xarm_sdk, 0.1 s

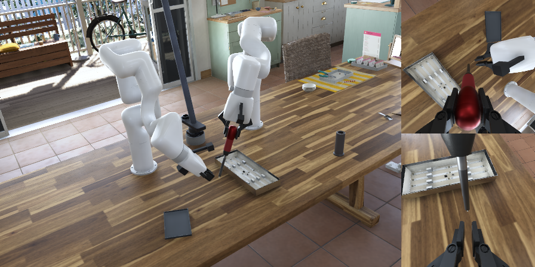R 429 -213 104, 15 61 -78, 96 -28 -3, 13. L 456 -99 265, -7 -32 -95, -55 -78 30, 35. Camera 1476 -857 920, -76 46 -46, 55 83 -8
right.set_servo_cartesian([429.4, -213.2, 104.0, -177.6, -38.9, 72.1])
right.set_gripper_position(121)
left.set_servo_cartesian([456.2, -99.4, 264.7, 162.4, -6.8, -32.7])
left.set_gripper_position(330)

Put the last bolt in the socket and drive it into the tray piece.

right.set_servo_cartesian([428.1, -240.9, 125.1, -173.5, -26.8, 66.5])
right.set_gripper_position(258)
left.set_servo_cartesian([449.9, -94.5, 271.8, 163.0, -7.3, -34.8])
left.set_gripper_position(0)
